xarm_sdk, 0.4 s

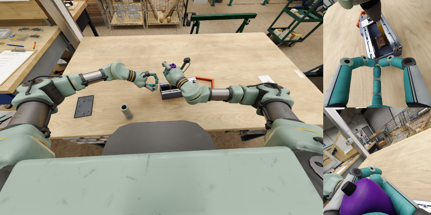R 573 -36 190, 87 50 -2, 20 -39 -90, 12, tips 0 3 135, -13 -8 57, 19 -13 85. L 537 3 69, 10 -81 -58, -98 -17 7, 8, tips 0 12 133, 10 -6 133, -10 -6 132. Base. Camera 93 -3 578, 49 -2 -87, -5 -100 0
right.set_servo_cartesian([572.9, -35.9, 189.7, -91.5, -25.8, -59.5])
right.set_gripper_position(71)
right.move_thumb(0.0, 3.4, 135.3)
right.move_index(-13.0, -7.8, 56.9)
right.move_middle(19.2, -13.2, 85.4)
left.set_servo_cartesian([537.0, 3.4, 68.7, 173.1, -53.9, -74.4])
left.set_gripper_position(45)
left.move_thumb(0.0, 12.2, 132.8)
left.move_index(10.0, -6.0, 132.8)
left.move_middle(-9.9, -6.0, 132.4)
base.move(0.0, 0.0, 0.0)

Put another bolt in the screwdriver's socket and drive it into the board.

right.set_servo_cartesian([573.1, -36.0, 187.2, -91.9, -25.8, -59.3])
right.set_gripper_position(1)
right.move_thumb(0.0, 5.7, 134.1)
right.move_index(12.9, 12.2, 18.9)
right.move_middle(-21.0, 0.5, 21.7)
left.set_servo_cartesian([536.9, 3.5, 68.7, 173.1, -53.9, -74.4])
left.set_gripper_position(43)
left.move_thumb(0.0, 11.4, 132.9)
left.move_index(10.2, -5.4, 132.6)
left.move_middle(-10.0, -6.1, 132.4)
base.move(0.1, -0.2, 0.0)
